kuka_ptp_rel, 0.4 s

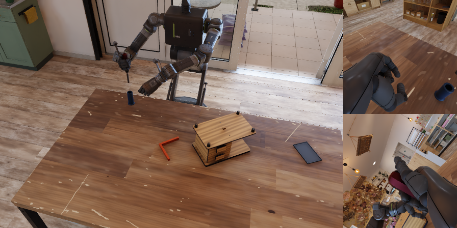R joints 28 33 -6 100 109 -32 37, 558 -199 1140, 15 95 27, 98 -18 10, 0, tips 66 97 77, 21 33 81, 5 28 66, -11 26 61, -27 36 71. L joints 87 1 -77 36 107 -52 7, 643 -107 991, -28 -50 -82, -87 49 0, 5, tips 17 -33 106, 18 -62 108, 7 -43 74, -10 -40 66, -21 -40 59. Torso joints 285. Base. Camera 1895 442 2065, -70 -21 -69, -28 96 -1

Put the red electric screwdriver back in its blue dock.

R: PTP_REL {A1 -4.83, A2 -4.46, A3 5.37, A4 -8.19, A5 9.91, A6 -16.08, A7 -14.60}
